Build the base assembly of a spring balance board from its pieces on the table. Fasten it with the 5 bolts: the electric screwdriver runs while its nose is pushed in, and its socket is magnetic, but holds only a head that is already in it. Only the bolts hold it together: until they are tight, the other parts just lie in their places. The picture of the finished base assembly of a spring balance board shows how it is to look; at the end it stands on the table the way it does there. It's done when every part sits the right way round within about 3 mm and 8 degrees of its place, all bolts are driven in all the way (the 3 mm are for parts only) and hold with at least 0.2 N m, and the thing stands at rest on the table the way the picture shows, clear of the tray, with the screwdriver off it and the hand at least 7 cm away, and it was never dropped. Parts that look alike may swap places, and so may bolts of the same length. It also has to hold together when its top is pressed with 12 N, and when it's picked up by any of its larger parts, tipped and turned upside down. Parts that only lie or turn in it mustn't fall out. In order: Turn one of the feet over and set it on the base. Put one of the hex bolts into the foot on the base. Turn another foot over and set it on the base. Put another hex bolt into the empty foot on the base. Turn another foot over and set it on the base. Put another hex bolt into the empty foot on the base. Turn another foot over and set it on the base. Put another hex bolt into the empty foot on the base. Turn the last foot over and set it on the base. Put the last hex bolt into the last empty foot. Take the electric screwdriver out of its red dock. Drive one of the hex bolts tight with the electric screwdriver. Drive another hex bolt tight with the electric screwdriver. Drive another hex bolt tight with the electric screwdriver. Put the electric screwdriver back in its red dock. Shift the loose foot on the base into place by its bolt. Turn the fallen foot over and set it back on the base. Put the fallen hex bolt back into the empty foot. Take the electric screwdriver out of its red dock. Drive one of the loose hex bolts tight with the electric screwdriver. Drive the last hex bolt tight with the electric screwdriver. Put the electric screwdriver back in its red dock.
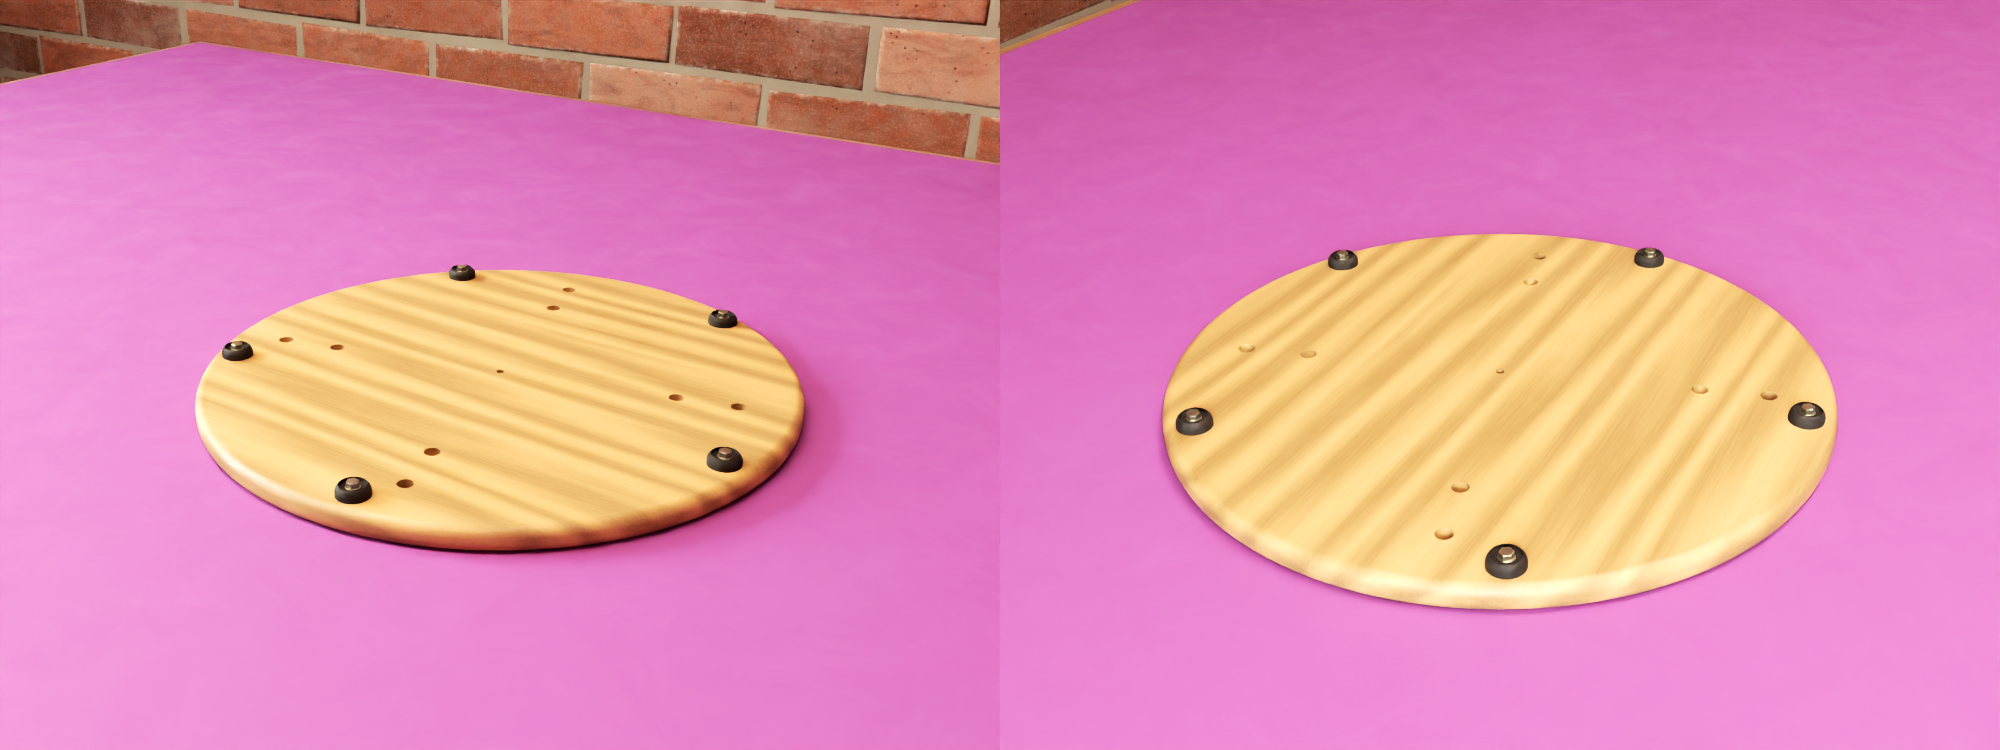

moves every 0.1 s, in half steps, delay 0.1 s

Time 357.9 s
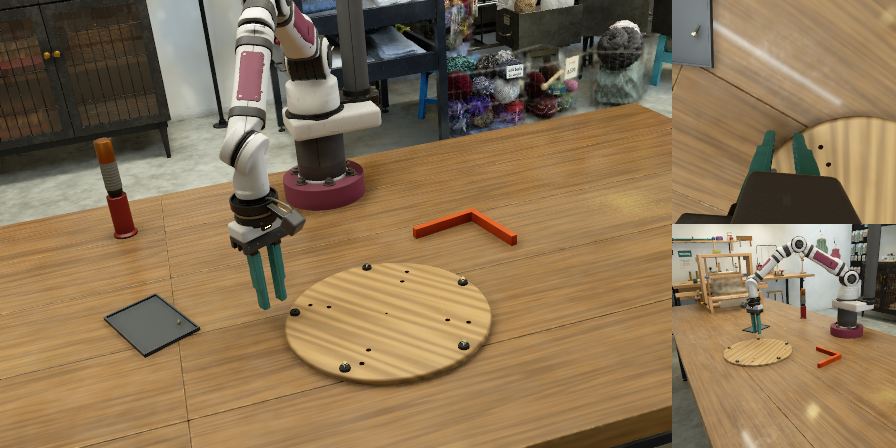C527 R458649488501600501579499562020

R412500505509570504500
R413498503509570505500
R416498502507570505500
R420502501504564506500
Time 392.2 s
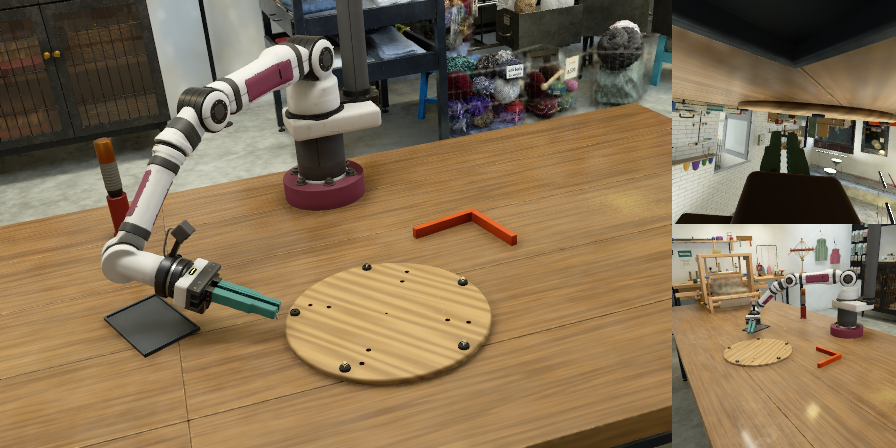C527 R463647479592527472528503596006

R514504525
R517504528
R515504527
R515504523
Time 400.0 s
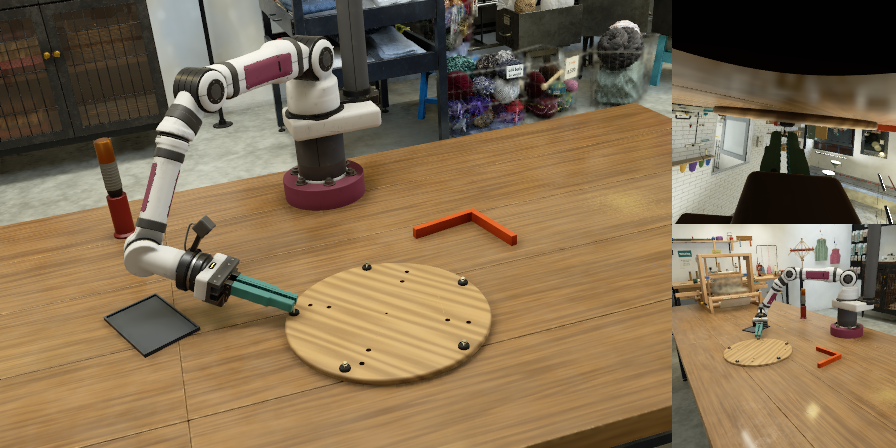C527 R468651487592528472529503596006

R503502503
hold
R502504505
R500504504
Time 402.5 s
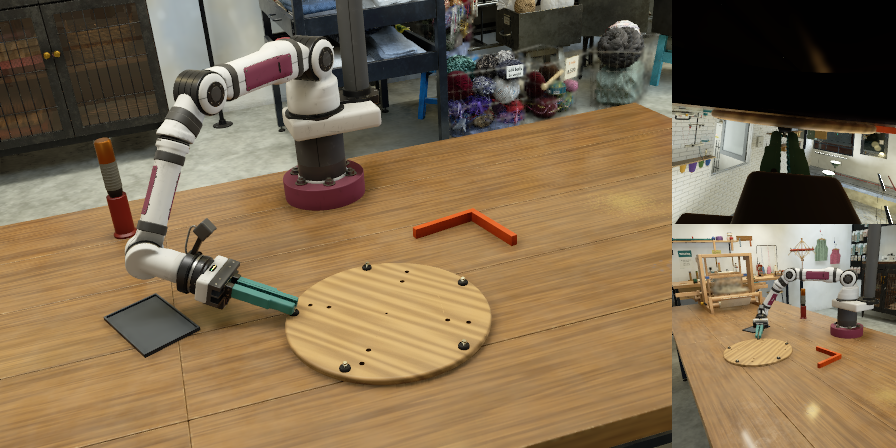C527 R468652488592528472529503596006

hold
hold
hold
hold
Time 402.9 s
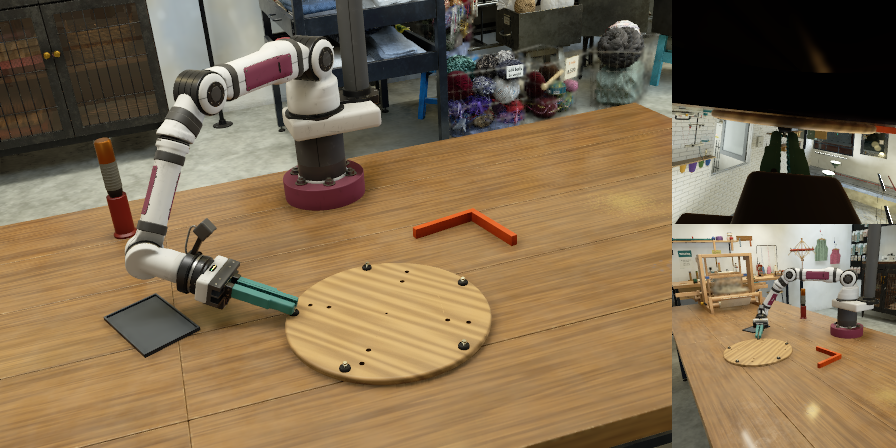C527 R468652488592528472529503596006

hold
hold
hold
hold
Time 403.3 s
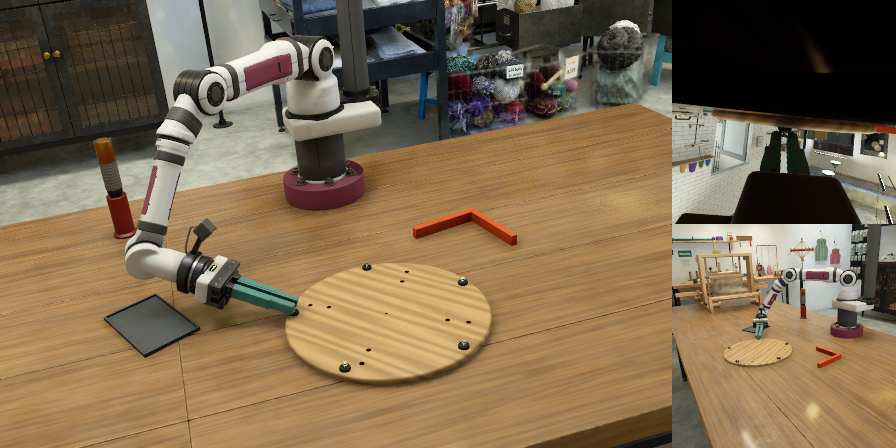C527 R468652488592528472529503596006

hold
hold
hold
hold
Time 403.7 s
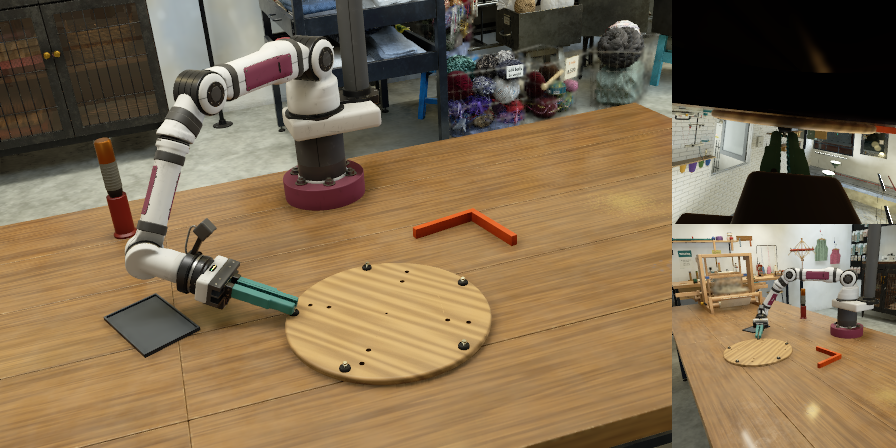C527 R468652488592528472529503596006

hold
hold
hold
hold
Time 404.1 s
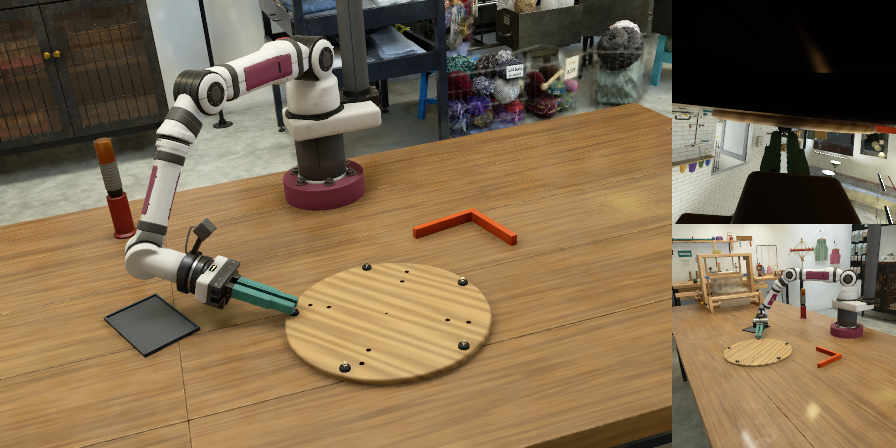C527 R468652488592528472529503596006

hold
hold
hold
hold
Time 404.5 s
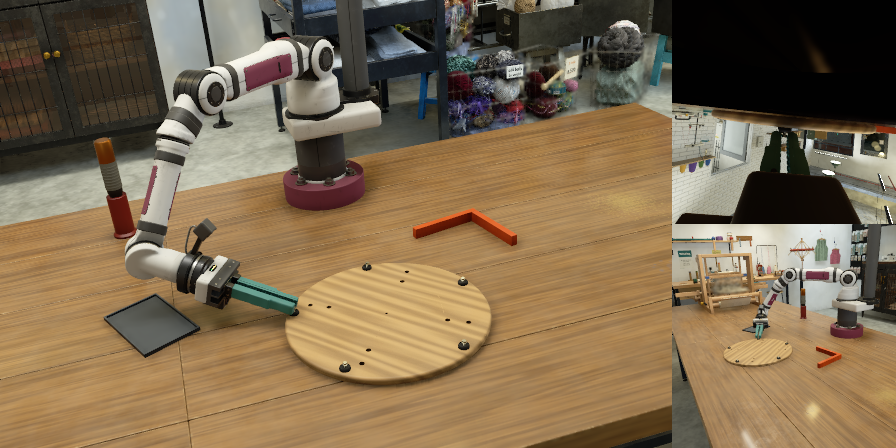C527 R468652488592528472529503596006

hold
hold
hold
hold
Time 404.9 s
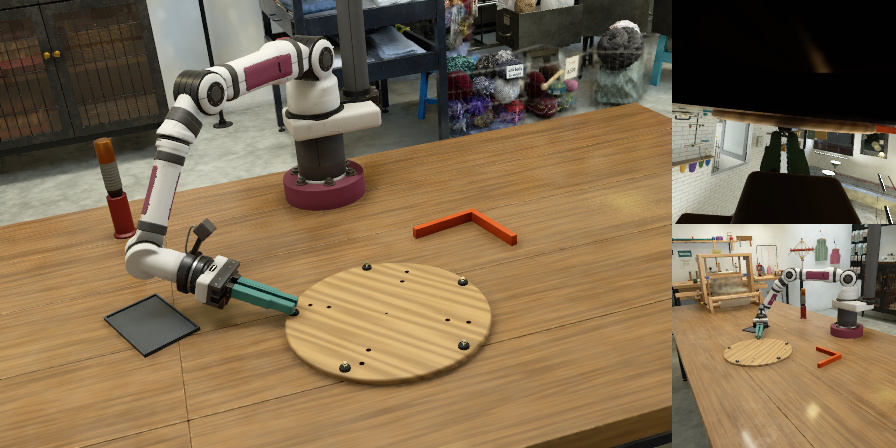C527 R468652488592528472529503596006

hold
hold
hold
hold
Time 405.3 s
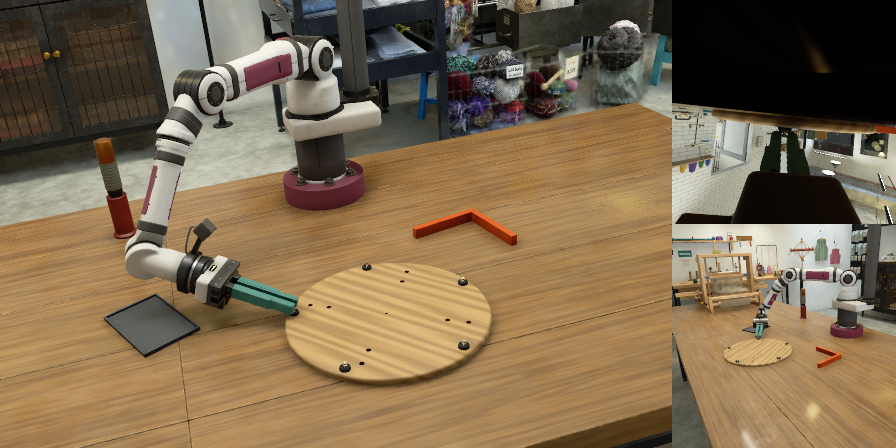C527 R468652488592528472529503596006

hold
hold
hold
hold
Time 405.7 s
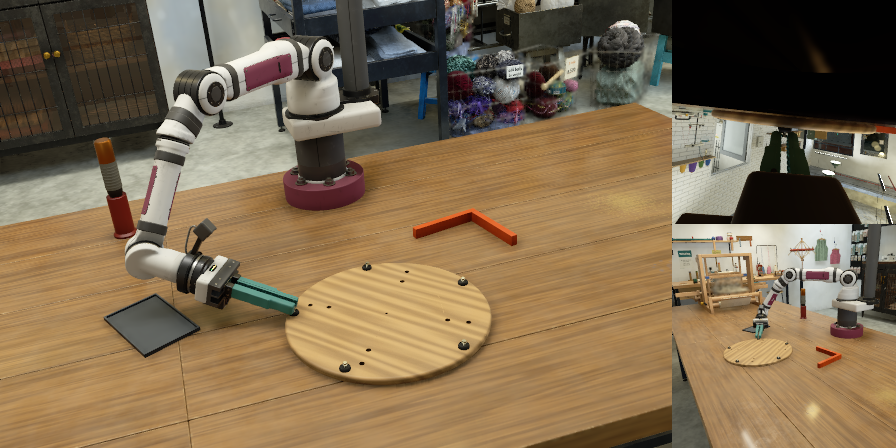C527 R468652488592528472529503596006

hold
hold
hold
hold
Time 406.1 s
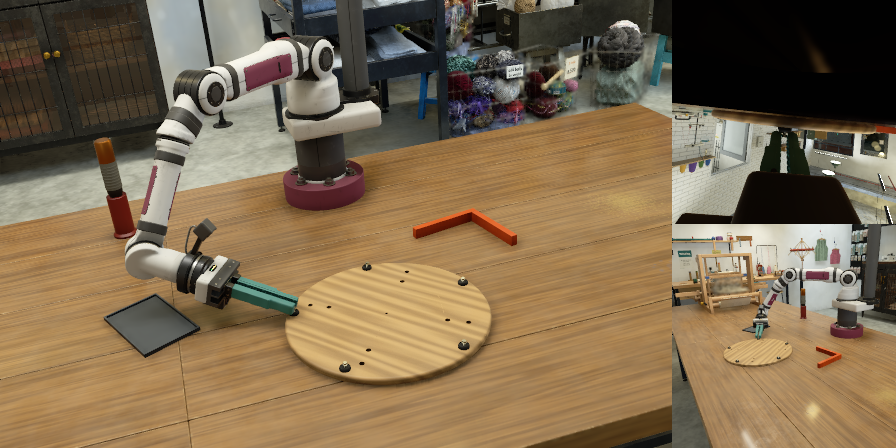C527 R468652488592528472529503596006

hold
hold
hold
hold
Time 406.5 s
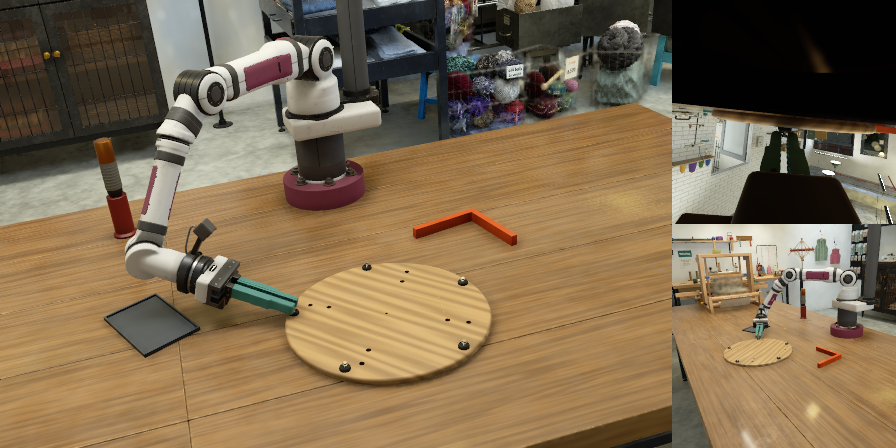C527 R468652488592528472528503596006

hold
hold
hold
hold
hold
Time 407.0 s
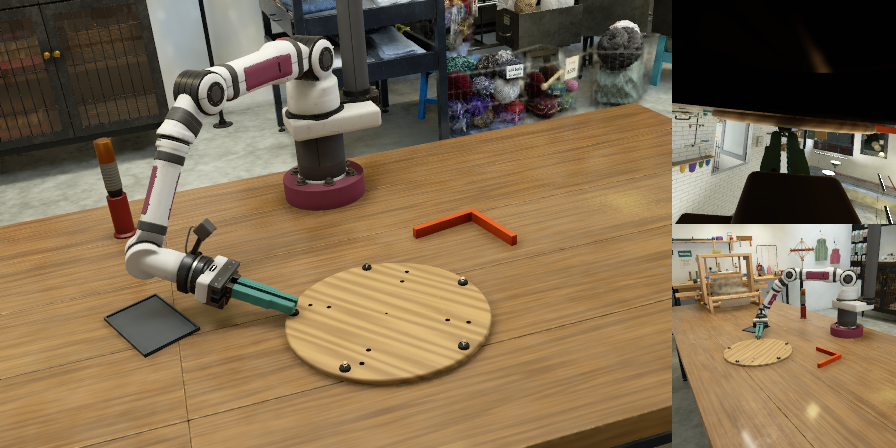C527 R468652488592528472529503596006

hold
hold
hold
hold
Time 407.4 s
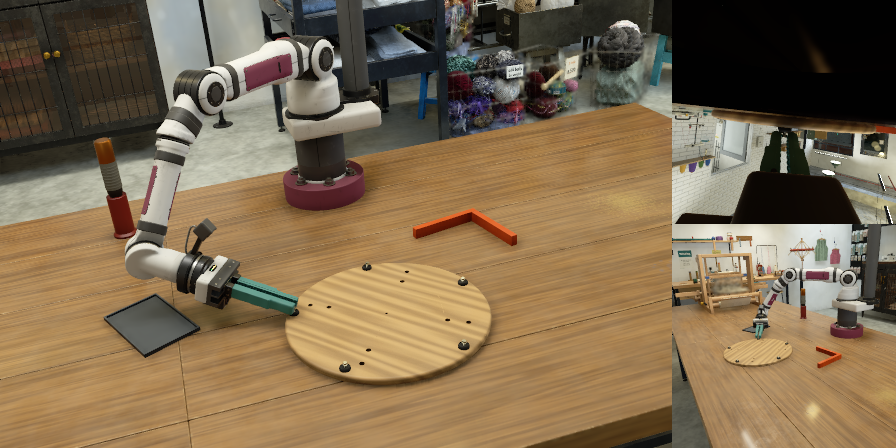C527 R468652488592528472528503596006

hold
hold
hold
hold
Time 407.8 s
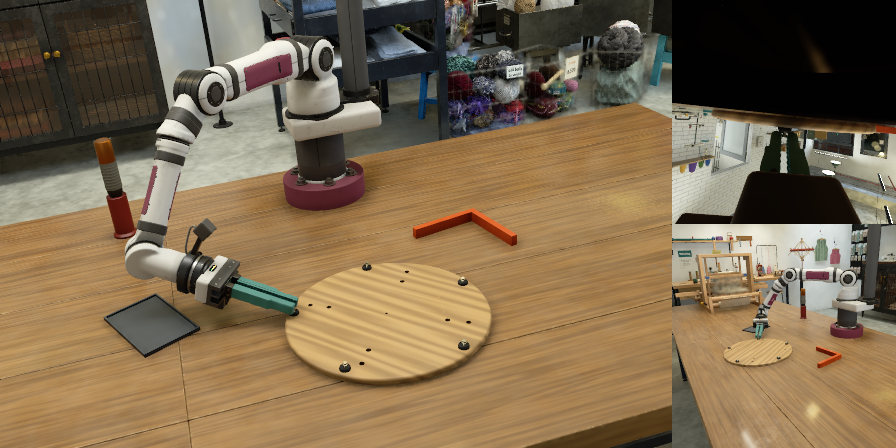C527 R468652488592528472528503596006

hold
hold
hold
hold
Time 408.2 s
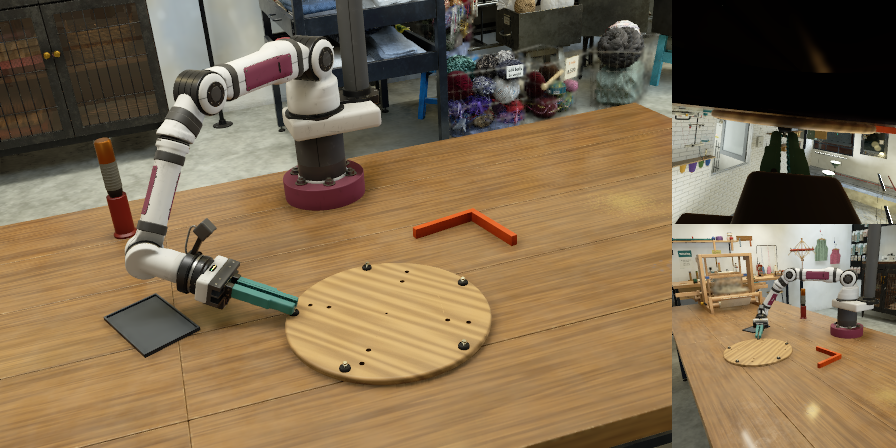C527 R468652488592528472528503596006

hold
hold
hold
hold
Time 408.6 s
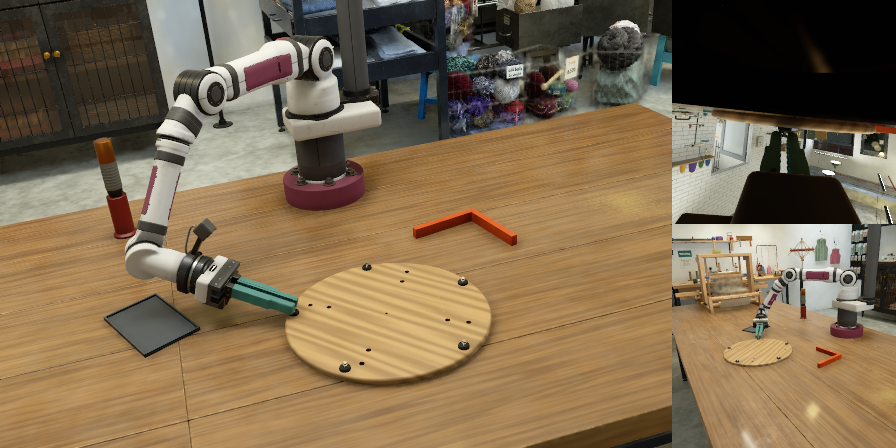C527 R468652488592528472528503596006

hold
hold
hold
hold
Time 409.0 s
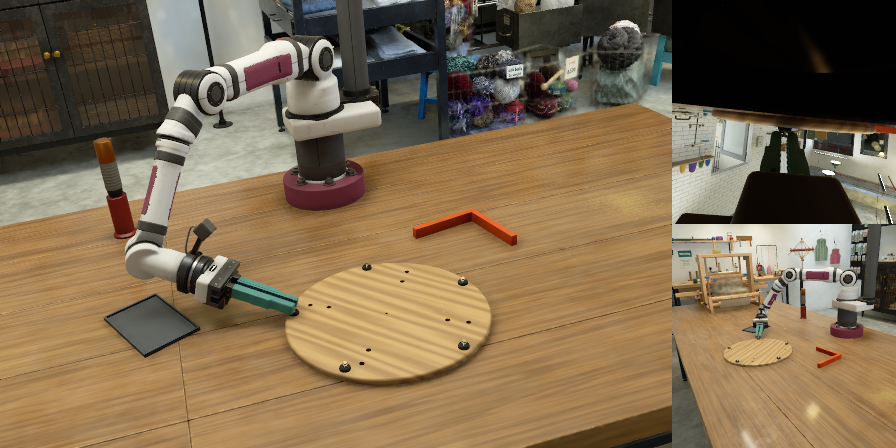C527 R468652488592528472528503596006

hold
hold
hold
R500500500499500502500
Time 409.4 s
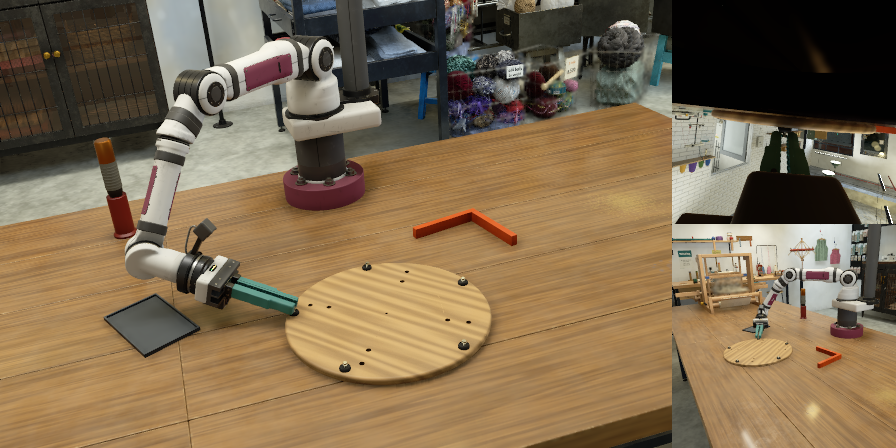C527 R468652488592528472528503596006

R500498500497500503500
hold
R498498499499500502514
R500498500500500500507
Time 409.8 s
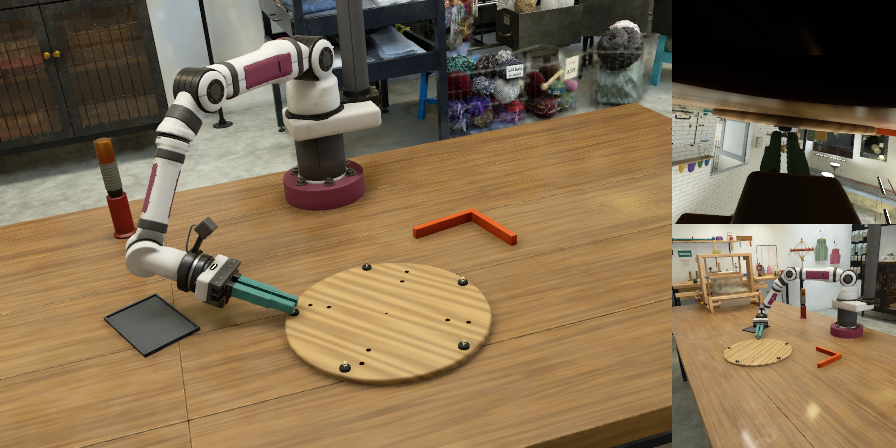C527 R468652488591529471529505596006

hold
R500500500
hold
R500492500
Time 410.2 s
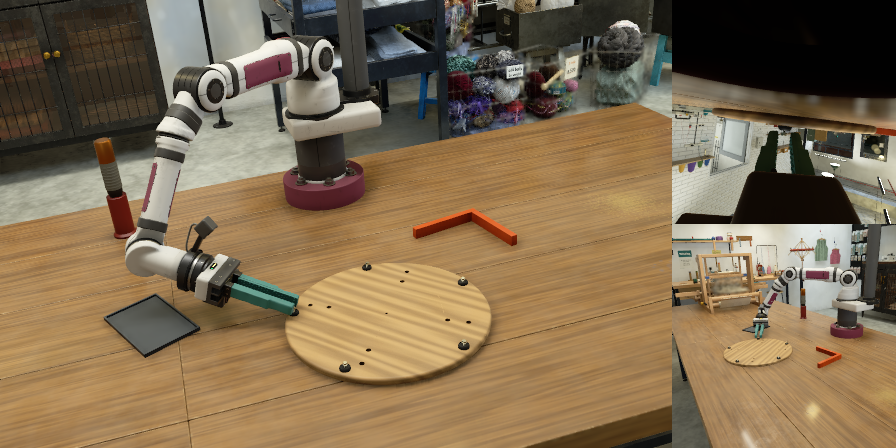C527 R468652488591529471529505596013

R499482502499500502540
R485472511497500503540
R468466522493502506540
R449464538488502510538
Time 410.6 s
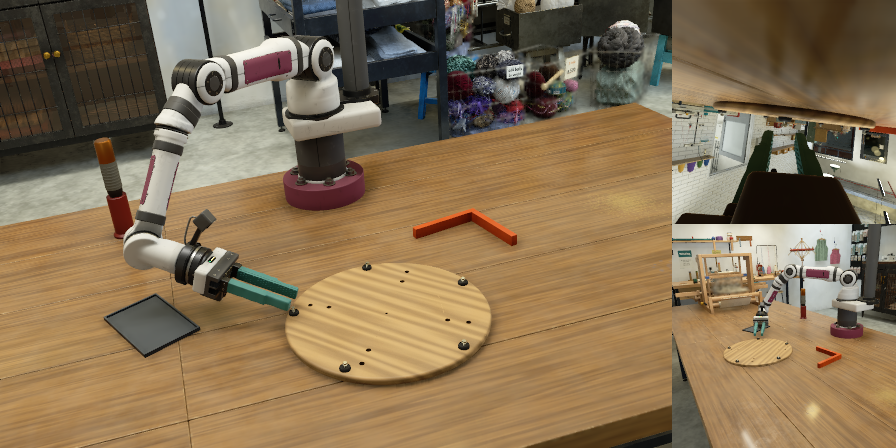C527 R466647490591530470529507595039

R432464553483502515500
R424462565481500521500
R427458568482496525500
R428456569480492531500
